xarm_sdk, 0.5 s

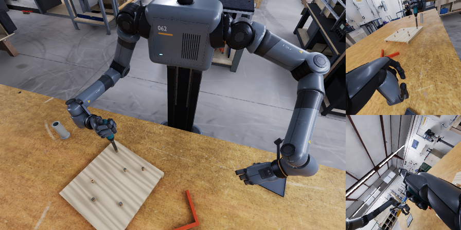R 430 -162 1016, -39 89 23, 92 36 18, 0, tips 69 94 79, 24 40 81, 6 37 76, -12 29 67. L 429 372 837, -29 -16 -95, -57 82 3, 2, tips 17 -34 108, 25 -60 109, 6 -44 75, -13 -40 67. Base. Camera 780 136 1542, -63 -15 -76, -25 97 2
right.set_servo_cartesian([429.7, -162.5, 1015.8, 37.9, -73.2, -105.4])
right.set_gripper_position(0)
right.move_thumb(68.7, 93.8, 78.9)
right.move_index(24.1, 40.3, 80.6)
right.move_middle(5.6, 36.5, 75.7)
right.move_ring(-12.1, 29.5, 66.9)
left.set_servo_cartesian([429.5, 371.9, 836.7, 177.9, -19.0, -144.8])
left.set_gripper_position(14)
left.move_thumb(17.2, -33.6, 107.6)
left.move_index(25.1, -59.5, 108.7)
left.move_middle(5.6, -43.9, 75.4)
left.move_ring(-13.1, -40.3, 67.2)
base.move(0.0, 0.0, 0.0)

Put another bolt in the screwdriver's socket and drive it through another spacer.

right.set_servo_cartesian([431.0, -163.3, 1011.2, 36.9, -73.2, -104.5])
right.move_thumb(66.3, 95.4, 79.4)
right.move_index(24.1, 39.9, 75.4)
right.move_middle(5.6, 37.6, 69.8)
right.move_ring(-12.1, 31.6, 61.0)
left.set_servo_cartesian([417.4, 412.0, 832.2, 178.1, -16.6, -146.1])
left.set_gripper_position(15)
left.move_thumb(17.3, -33.5, 107.7)
left.move_index(25.1, -59.0, 108.9)
left.move_middle(5.6, -43.7, 75.8)
left.move_ring(-13.1, -40.1, 67.6)
